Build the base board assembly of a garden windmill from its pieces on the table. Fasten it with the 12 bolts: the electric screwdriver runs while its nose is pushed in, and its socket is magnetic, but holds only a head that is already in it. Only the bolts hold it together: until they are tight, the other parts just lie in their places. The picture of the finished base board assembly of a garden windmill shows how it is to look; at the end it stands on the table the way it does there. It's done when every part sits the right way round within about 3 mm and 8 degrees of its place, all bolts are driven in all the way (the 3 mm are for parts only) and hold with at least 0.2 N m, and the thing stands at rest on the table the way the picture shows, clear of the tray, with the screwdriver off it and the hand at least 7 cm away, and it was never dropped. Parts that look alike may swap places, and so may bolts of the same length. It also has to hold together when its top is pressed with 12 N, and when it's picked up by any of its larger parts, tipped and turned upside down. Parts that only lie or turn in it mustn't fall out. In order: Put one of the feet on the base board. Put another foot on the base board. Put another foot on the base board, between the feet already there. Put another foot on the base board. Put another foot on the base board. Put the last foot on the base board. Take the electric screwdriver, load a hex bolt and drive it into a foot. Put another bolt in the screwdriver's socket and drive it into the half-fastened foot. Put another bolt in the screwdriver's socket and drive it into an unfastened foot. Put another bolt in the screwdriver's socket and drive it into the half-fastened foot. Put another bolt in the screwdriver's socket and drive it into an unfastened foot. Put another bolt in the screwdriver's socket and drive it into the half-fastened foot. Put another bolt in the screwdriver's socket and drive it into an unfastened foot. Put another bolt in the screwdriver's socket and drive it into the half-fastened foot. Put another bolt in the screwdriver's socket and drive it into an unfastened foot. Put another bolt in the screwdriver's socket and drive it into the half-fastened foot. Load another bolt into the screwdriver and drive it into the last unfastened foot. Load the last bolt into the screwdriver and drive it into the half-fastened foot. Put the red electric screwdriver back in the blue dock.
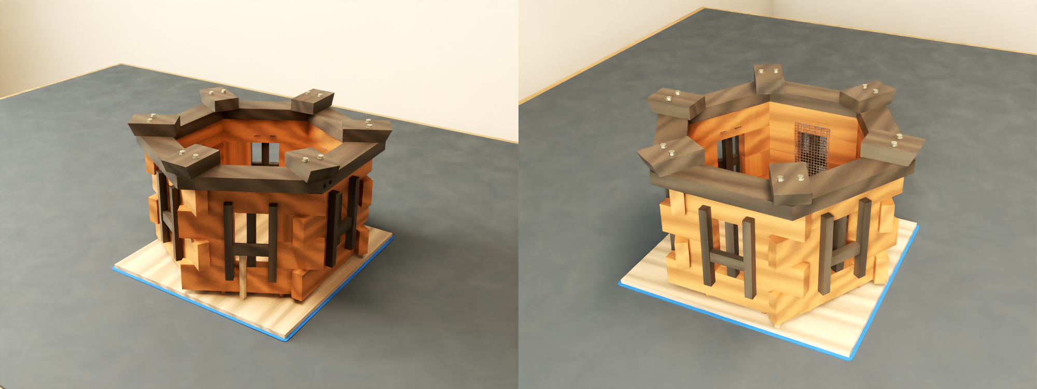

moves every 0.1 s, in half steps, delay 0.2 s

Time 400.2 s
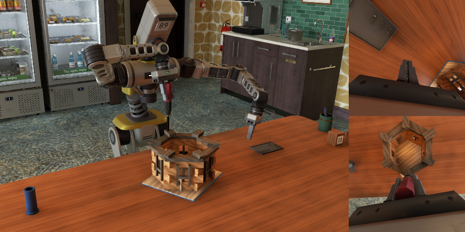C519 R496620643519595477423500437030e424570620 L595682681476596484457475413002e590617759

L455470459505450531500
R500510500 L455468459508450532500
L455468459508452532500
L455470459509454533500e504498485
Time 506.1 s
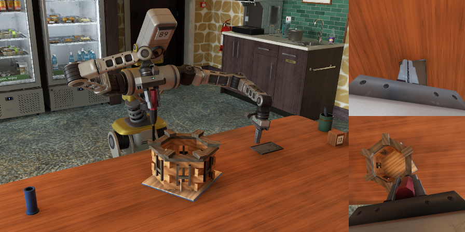C519 R482620615519595476423500437030e403588619 L606689684489599492480506598002e590628757

R499510498 L480484485504446514500
L480484485504446514500
R500510500 L481486487505446515500
L480486485505448515500
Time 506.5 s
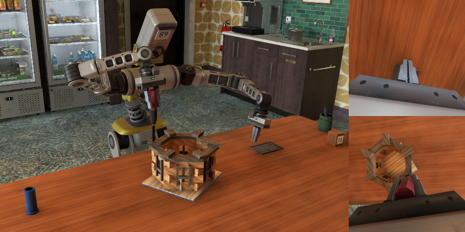C519 R482620615519595477423500437030e403588619 L602685681483598488441500581002e590629757

L480486485508448516500
L480488485508446516500
R499510498 L480488485508446516500
L480486485508448518500e502492499
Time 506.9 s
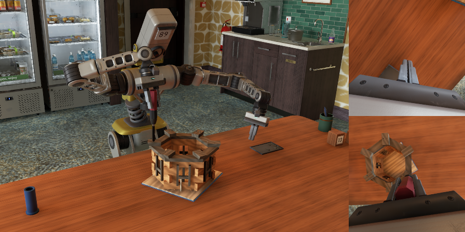C519 R482620615519595476423500437030e403588619 L598682678477596484414488550002e590629756

L480486485508448518500
R500510500 L480486485511448519500
L478488486511448519500
R502510499 L480488485511450519500
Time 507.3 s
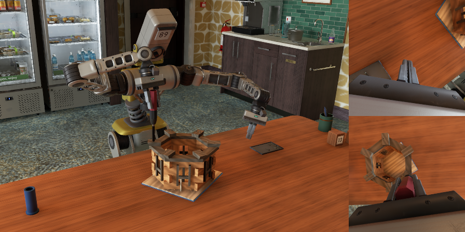C519 R482620615519595477423500437030e403588619 L593679675473594480404474511002e591628756

L480488485512450521500
L479486483513450523500
R499510498 L477486484514450522500
L477486484514450522500
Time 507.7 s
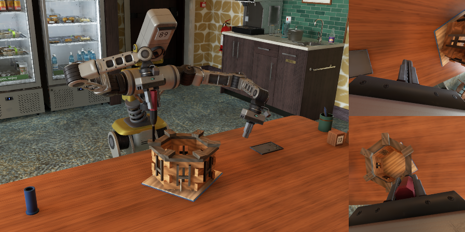C519 R482620615519595477423500437030e403588619 L588676672467591476412461472002e591628755

R500510500 L479488483514450522500
L480488485514452522500
L480488485517452523500
L480486485518452525500
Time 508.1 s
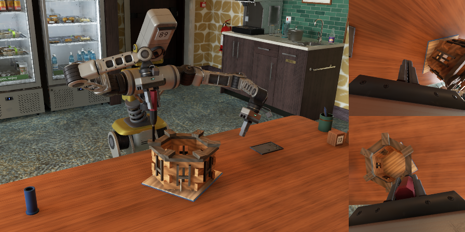C519 R482620615519595477423500437030e403588619 L583673668462588472438453437002e591628754

L480486485518452525500
R500510500 L478486486518454525500
L478488486518454525500
L479488483521454526500e502494495
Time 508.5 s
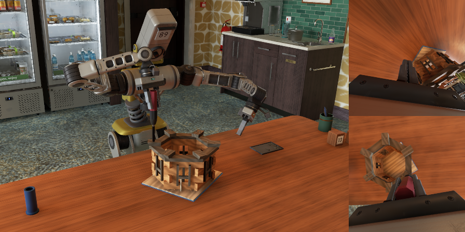C519 R482621615519595477423500437030e403588619 L579670665457585469474455414002e591628753

L480488485521454528500
L480486485521456526500
R500510500 L480486485521456526500
L480486485521458528500
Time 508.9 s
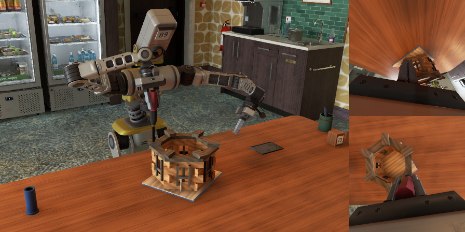C519 R482621615519595476423500437030e403588619 L574667662452581466514469406002e591628752

L483488486521462526500
L486490489516468521500
L490492493511476515500
L494496496509486509500
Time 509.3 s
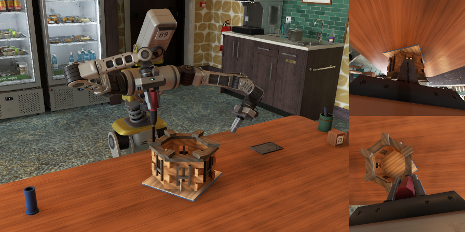C519 R482621615519595476423500437030e403588619 L570664659448577463547490413002e591628751

R500510500 L498498496504494505500
hold
hold
R500510500
